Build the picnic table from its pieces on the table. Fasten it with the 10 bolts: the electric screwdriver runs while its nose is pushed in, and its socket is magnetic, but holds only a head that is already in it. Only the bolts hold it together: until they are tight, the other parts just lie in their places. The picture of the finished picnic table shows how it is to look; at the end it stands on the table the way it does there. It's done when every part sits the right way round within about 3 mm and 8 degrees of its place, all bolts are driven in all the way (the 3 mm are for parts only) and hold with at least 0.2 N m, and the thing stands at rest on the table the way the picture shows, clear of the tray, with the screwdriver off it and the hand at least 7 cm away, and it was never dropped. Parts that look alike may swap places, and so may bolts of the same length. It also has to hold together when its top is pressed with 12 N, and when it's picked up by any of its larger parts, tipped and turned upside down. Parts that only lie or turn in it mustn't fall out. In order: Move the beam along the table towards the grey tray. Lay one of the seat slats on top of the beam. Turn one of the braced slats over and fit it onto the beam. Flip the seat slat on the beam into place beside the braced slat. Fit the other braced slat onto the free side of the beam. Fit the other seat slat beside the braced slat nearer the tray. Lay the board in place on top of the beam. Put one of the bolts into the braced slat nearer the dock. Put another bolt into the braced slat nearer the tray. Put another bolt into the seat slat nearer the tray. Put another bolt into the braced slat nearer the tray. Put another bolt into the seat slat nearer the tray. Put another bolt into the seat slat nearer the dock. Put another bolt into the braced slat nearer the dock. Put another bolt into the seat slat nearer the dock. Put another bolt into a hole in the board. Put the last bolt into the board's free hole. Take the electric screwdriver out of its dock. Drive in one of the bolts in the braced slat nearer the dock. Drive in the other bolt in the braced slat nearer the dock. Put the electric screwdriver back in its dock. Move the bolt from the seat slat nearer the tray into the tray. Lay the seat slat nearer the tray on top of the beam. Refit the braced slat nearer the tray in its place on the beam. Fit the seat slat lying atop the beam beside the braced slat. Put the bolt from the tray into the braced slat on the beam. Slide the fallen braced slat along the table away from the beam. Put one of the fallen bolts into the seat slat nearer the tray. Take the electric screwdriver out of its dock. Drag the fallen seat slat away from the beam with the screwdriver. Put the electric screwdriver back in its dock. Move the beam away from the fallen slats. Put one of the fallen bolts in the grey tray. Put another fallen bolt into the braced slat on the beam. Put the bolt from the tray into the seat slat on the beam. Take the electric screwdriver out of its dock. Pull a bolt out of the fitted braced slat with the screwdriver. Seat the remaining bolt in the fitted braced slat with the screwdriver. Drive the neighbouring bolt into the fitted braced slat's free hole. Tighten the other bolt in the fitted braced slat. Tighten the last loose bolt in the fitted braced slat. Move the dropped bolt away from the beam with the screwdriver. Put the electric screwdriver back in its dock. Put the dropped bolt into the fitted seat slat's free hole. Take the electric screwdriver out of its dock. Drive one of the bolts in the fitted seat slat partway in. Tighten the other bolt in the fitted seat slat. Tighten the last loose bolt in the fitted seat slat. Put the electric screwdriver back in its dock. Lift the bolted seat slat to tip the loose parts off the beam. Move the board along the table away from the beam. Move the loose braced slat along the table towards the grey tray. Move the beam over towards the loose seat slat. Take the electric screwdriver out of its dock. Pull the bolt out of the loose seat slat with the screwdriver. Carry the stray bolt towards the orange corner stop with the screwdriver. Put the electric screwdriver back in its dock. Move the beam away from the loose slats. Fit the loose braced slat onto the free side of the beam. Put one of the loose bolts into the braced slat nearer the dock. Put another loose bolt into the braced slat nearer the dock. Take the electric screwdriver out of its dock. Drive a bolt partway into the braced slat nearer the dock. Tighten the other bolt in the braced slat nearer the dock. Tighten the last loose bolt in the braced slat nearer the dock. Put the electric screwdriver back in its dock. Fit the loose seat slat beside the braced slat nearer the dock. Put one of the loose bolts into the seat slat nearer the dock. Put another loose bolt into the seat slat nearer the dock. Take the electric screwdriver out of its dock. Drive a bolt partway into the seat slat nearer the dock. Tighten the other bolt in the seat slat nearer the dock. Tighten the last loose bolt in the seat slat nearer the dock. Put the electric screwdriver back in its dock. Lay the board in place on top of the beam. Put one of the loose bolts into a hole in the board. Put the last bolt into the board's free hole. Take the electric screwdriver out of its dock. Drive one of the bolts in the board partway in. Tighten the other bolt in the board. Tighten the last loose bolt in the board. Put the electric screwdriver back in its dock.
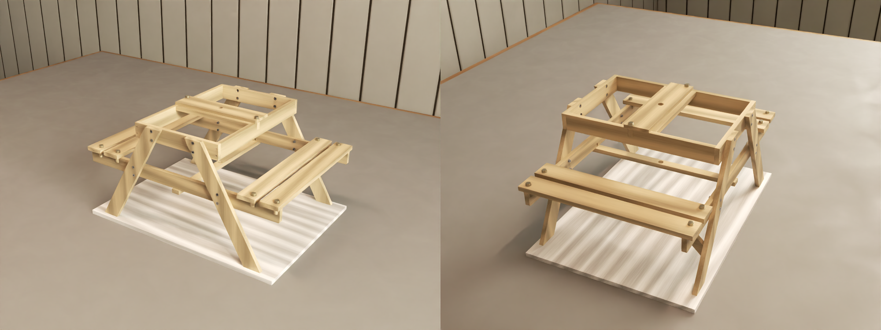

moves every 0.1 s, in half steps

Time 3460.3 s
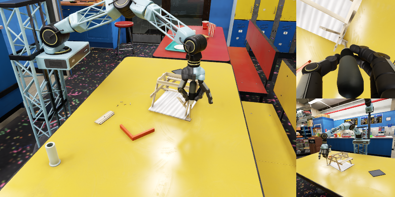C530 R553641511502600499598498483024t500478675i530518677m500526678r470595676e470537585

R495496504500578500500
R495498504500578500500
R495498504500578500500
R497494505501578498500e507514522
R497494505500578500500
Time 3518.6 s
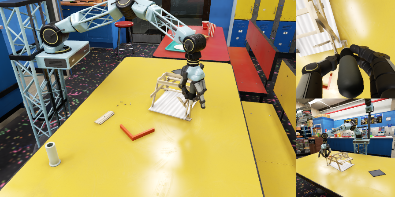C530 R552641511502600498576498436024t500478675i530519677m500526678r470595676e472539589

R504496497500422500500
R502494496500422500500
R502494496500422500500
R505496498500422500500e492494480
R505496498501422498500
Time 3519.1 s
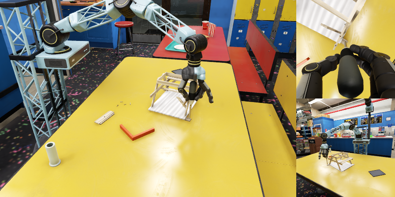C530 R553641510502600500600498497024t500478675i530519677m500526678r470595676e470537583

R506494501501422498500
R504494500500426500500
R502496501500476500500
R497496501500538500500e506504514
R493496501500572500500
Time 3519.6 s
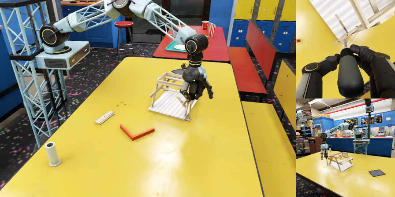C530 R554641510502600501593498535024t500478675i530519677m500526678r470595676e469536581

R493496501500580500500
R493496501500580500500
R494496503500578500500e509508525
R494496506500576500500
R495496504500578500500
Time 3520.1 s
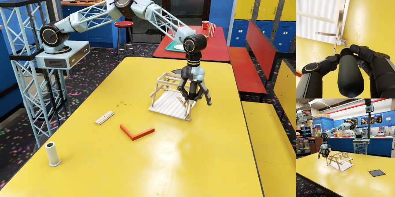C530 R553641511502600499593498463024t500478675i530519677m500526678r470595676e471538587

R495496504500578500500
R495496504500578500500e508514523
R496496507500578500500
R498496508501578498500
R499496506501578498500
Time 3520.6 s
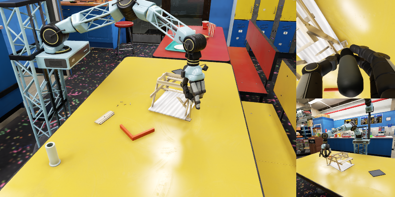C530 R552641512501600498543498410024t500478675i530519677m500526678r470595676e473541592

R499496506500578500500e508520518
R502496508500578500500
R502496508500578500500
R502494505500578500500
R503496504500578500500e506520510
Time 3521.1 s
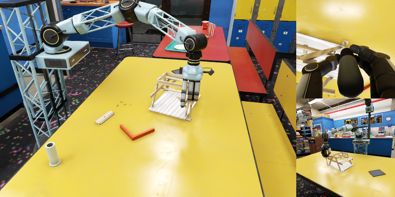C530 R552641513498600498470497404024t500478675i530519677m500526678r470595676e475546596

R504496505500578500500
R504498505500572500500
R500496500499524497500
R496496498499462497500
R495494497500428500500e496486498
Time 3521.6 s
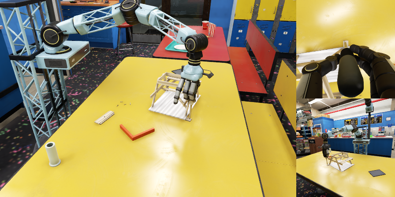C530 R553641514498600498442498418024t500478675i530519677m500526678r470595676e475548597

R494494494500422500500
R496496495500422500500
R497494494500422500500
R498494495500422500500e494484490
R499496493498422499500
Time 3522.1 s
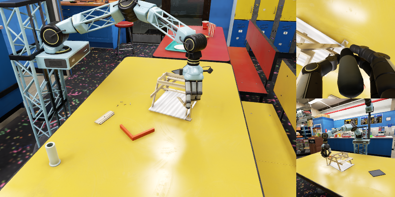C530 R552641513500600498513498401024t500478675i530519677m500526678r470595676e474544594

R498496495500422500500
R498494492500422500500
R501494494501422498500e492484485
R502494496500422500500
R504496497500422500500
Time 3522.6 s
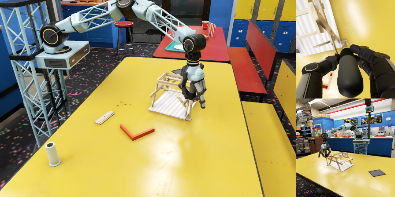C530 R552641511501600498577498436024t500478675i530519677m500526678r470595676e472540590

R505494496500422500500
R503494495500422500500
R504494497501422498500e492492480
R504496497501422498500
R505496498500422500500
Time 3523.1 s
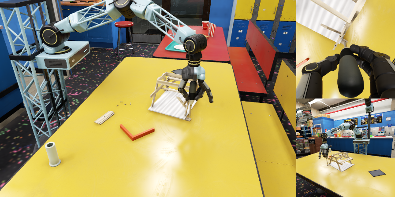C530 R554641510503600500600497497024t500478675i530519677m500526678r470595676e470537584

R505494498500422500500
R506494501500426500500
R502494501500476500500
R497494501500538500500
R493496501501570498500m500479492e508506523
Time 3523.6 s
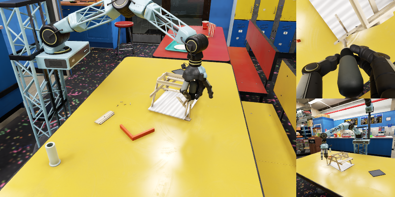C530 R555640510502600501591498542024t500478675i530519677m500525678r470595676e468536580

R493496501501578498500
R494496503500580500500
R494496503500580500500
R494496503500578500500
R494498503500578500500e512512524
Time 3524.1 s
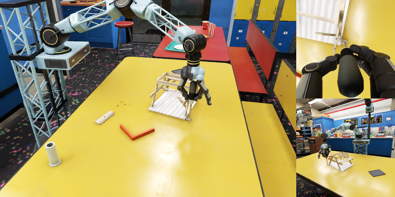C530 R553641511503600499595497469024t500478675i530519677m500525678r470595676e470538587

R496496507500578500500
R496496507500578500500
R497496505500578500500
R497496505500578500500
R498496508501578498500e508518518
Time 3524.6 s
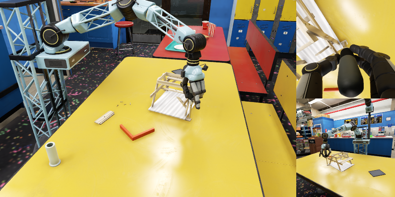C530 R552641512500600497543497410024t500478675i530519677m500525678r470595676e473541593

R499496506501578498500
R501496507500578500500
R502494505500578500500
R502496505500578500500
R504496505500576500500e509520509
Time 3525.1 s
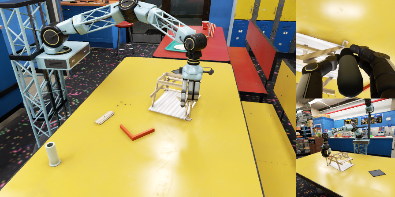C530 R552641514499600497471497404024t500478675i530519677m500525678r470595676e474546596

R504496505501576498500
R504496505500576500500
R501496503500552500500
R502496501500520500500
hold
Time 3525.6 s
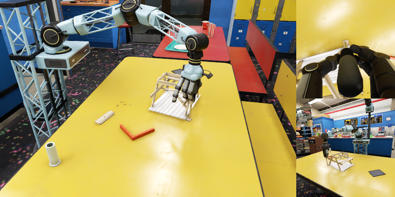C530 R553641515497600499427497432024t500478675i530519677m500525678r470595676e476550597

hold
hold
hold
hold
R496496498501474498500
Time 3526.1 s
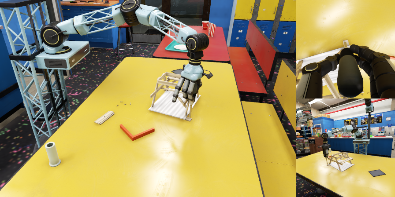C530 R553641514497600499427497432024t500478675i530519677m500525678r470595676e476550597

R495496497501442498500e498488504
R496494495498424499500
R497496496498422499500
R496496495500422500500
R495496493500422500500
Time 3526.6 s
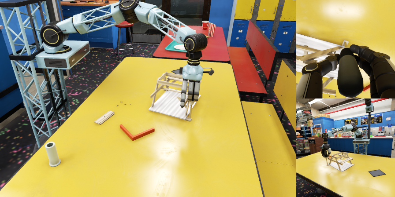C530 R552641513499600498484498401024t500478675i530519677m500525678r470595676e475545596

R498496495500422500500e493484492
R498494495498422499500
R500494496500422500500
R499494493500422500500
R501494494500422500500e492488482
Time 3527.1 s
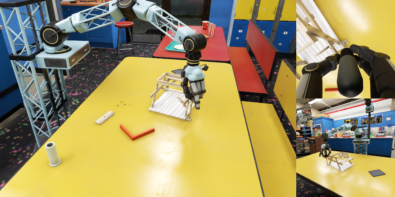C530 R552641512501600498555498416024t500478675i530519677m500525678r470595676e473541592

R501494494500422500500
R503496495500422500500
R505494496501422498500
R504496497501422498500e494492481
R505496498500422500500
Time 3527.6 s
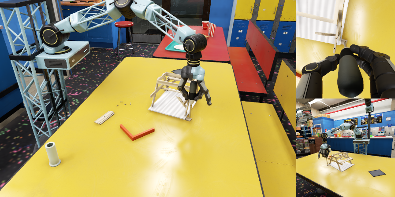C530 R553641510503600499597497475024t500478675i530519677m500525678r470595676e470538586

R505498498500422500500
R505496498500422500500
R504494500500422500500
R505494503500426500500
R502494501501476498500e499498497
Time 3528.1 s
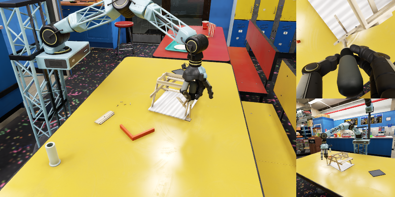C530 R555641510502600501589498546024t500478675i530519677m500525678r470595676e468536580

R496496498501538498500
R495496502500572500500
R495494502500580500500
R493494501500580500500
R494496503500578500500e509508525
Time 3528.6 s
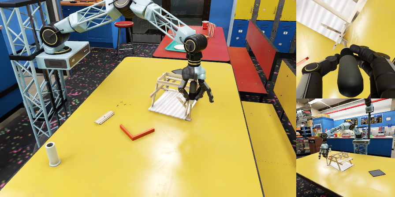C530 R554641510503600499600497491024t500478675i530519677m500525678r470595676e470537584

R494496503500578500500
R493496505500578500500
R494496503500578500500
R495496504500578500500e509514521
R497496505500578500500
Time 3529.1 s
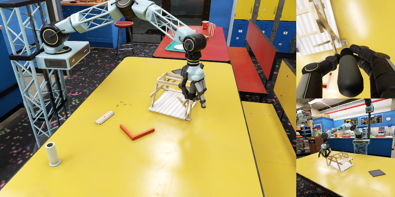C530 R552641511501600498573498431024t500478675i530519677m500525678r470595676e472540591

R499496506501578498500
R497496505501578498500
R499496506500576500500e508518518
R502494508500578500500
R502496508500578500500
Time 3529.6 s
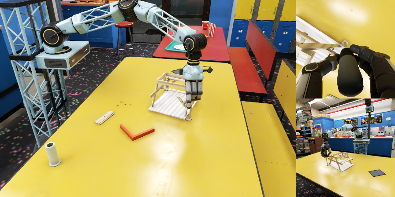C530 R552641513499600498500498400024t500478675i530519677m500525678r470595676e474544595

R502496505500578500500m500480493
R503496504500578500500e507520508
R504496505500578500500
R503496504500574500500
R500494500499524497500
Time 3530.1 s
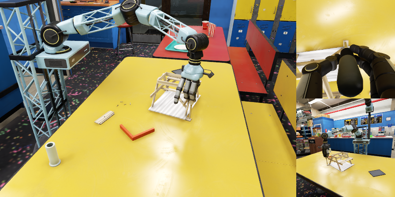C530 R553641514497600499438497421024t500478675i530519677m500525678r470595676e476549597

R496496498499462497500e498492504
R495496497500428500500
R496496495500422500500
R497494494500422500500
R496496495500422500500e495482493
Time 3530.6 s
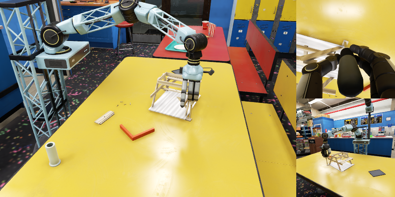C530 R552641513499600498483498401024t500478675i530519677m500525678r470595676e474545595

R497496496500420500500
R498494495498422499500
R499494493500422500500
R499496493500422500500e492486485
R501496494501422498500
